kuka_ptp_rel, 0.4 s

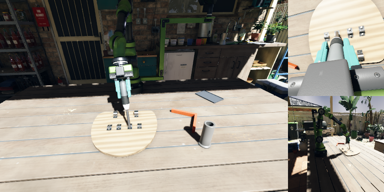R joints 9 3 2 124 8 33 -27, 399 -23 164, 44 8 -90, -1 -100 -9, 32. Camera 906 29 422, -88 5 -47, 7 100 -2

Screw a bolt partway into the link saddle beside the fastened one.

PTP_REL {A1 -3.92, A2 7.23, A3 -0.19, A4 -13.21, A5 -15.93, A6 15.90, A7 8.33}
GRIP(0.4)
